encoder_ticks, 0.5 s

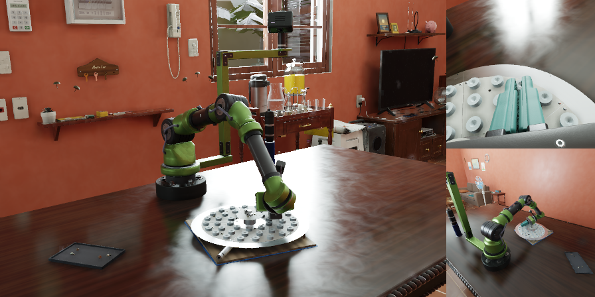R joints 1 67 -12 65 -24 149 -43, 380 50 805, -73 56 -39, 61 79 0, 6. Camera 1256 -786 1228, -77 60 -21, 62 79 -3
2059,2808,1911,2793,1775,3739,1562,6

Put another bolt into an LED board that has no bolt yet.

2049,2803,1900,2810,1796,3720,1568,0
